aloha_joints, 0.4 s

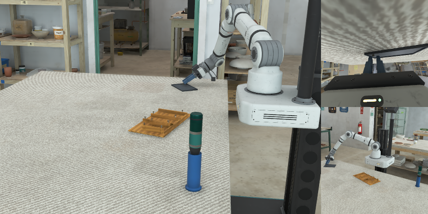R joints 72 65 78 69 62 43, 433 -548 783, 79 23 -57, -28 96 0, 11. Torso joints 480. Base. Camera 301 1738 1335, 11 -95 -30, -99 -12 1
[1.252, 1.138, 1.361, 1.202, 1.074, 0.750, 0.10, 0.480, 0.000, 0.000, 0.000]

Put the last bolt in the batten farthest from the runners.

[1.252, 1.155, 1.337, 1.187, 1.085, 0.753, 0.10, 0.480, 0.000, 0.000, 0.000]
